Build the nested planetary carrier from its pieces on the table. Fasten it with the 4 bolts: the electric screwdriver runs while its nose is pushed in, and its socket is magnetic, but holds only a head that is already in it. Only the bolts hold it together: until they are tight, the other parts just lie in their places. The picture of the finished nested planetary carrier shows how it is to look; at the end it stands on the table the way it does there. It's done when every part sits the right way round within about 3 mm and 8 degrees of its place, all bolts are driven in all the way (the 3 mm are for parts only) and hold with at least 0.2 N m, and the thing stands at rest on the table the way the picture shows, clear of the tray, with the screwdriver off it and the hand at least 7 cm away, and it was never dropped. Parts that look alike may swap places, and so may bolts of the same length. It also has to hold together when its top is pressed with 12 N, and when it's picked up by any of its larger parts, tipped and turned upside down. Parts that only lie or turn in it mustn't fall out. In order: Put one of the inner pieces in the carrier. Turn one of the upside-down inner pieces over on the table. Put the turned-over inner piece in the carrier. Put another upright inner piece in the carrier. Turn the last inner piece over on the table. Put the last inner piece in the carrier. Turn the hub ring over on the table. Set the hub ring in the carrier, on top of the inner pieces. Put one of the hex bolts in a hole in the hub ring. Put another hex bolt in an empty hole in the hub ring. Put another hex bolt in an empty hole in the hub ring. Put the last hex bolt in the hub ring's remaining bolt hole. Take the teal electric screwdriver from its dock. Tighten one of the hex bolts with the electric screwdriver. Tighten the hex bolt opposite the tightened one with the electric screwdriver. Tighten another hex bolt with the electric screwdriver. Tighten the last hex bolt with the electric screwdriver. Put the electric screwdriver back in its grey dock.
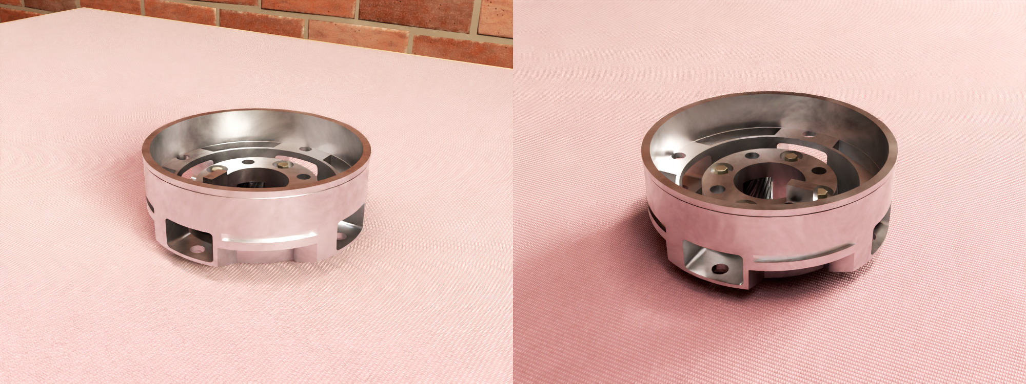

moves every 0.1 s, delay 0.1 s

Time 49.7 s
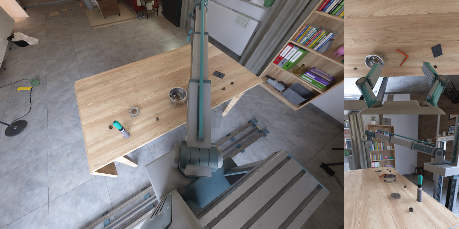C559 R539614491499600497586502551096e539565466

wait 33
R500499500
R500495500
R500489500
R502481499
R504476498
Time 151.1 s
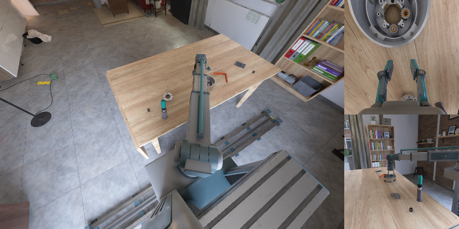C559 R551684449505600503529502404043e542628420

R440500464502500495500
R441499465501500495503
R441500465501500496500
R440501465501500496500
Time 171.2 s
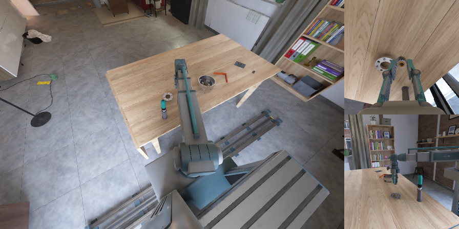C559 R515680433497600499590502457026e520624407

R560499539500480500500
R560499539500480500500
R561499538500480499500
R561500538501480499500
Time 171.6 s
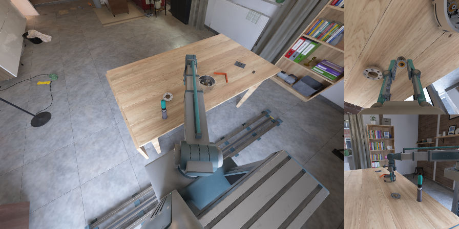C559 R534680445497600498598503478026e536624420

R562500538501480499500
R562500537501479500500
R562500537500479500500
R560501536500480500500
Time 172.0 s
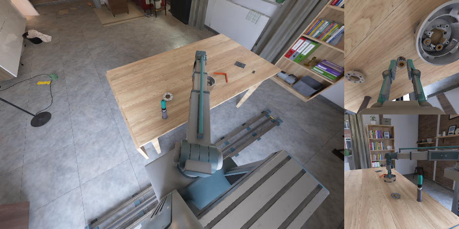C559 R553680457497600498600503501026e554624432

R556501534500481499500
R550500531500483499500
R541500526500486499500
R529500519500490500500
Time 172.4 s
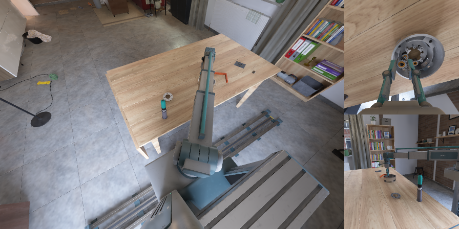C559 R571681467498600497598502521026e568625443

R519500512500494500500
hold
hold
hold
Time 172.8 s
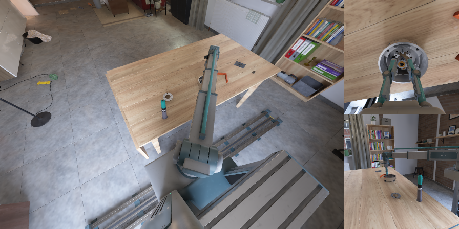C559 R577681471498600497596503528026e573625446

hold
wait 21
R500502500
R501504501
R500511501
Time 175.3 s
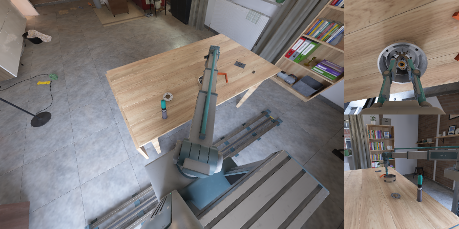C559 R577681471498600497596502528026e573625446

R500518501
R500523501
R500525501
R500522501
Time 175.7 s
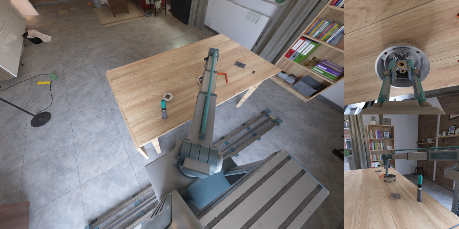C559 R577688471498600497596502528026e573631446

R500517500
R500511500
hold
hold
